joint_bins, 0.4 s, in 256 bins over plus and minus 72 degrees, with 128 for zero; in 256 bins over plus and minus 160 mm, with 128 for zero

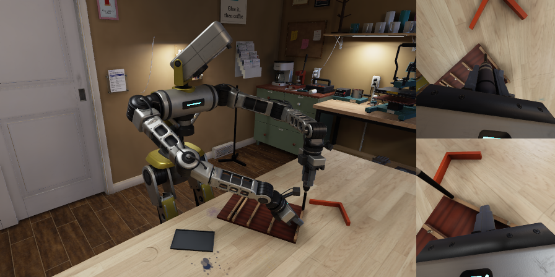R joints 57 -6 -73 35 -100 32 -34, 595 124 35, 38 62 -68, 86 -52 0, 0. L joints 77 32 -77 67 -103 91 -86, 556 216 161, 1 0 -100, 87 -50 1, 29. Torso joints 425. Base. Camera 981 -655 679, -71 60 -36, 64 77 0

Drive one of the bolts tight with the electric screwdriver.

128 128 128 128 128 128 128 1 128 128 128 128 128 128 128 1 128 128 128 128
